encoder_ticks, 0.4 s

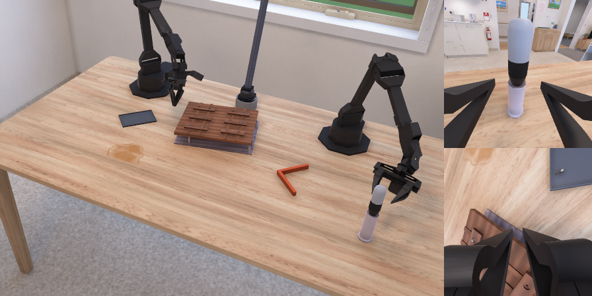R joints 58 -10 129 -22 43 119, 281 -215 101, 39 14 -91, -64 -66 -38, 13. L joints -42 18 113 97 55 52, 525 666 141, 92 -27 -29, -28 -96 0, 62. Camera 1721 614 1085, -74 -31 -59, -42 91 4
2710,1934,3521,1792,2541,3396,13,1569,2248,3334,3155,2678,2639,62

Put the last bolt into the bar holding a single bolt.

2607,1929,3543,1904,2527,3448,13,1569,2248,3334,3155,2678,2639,62
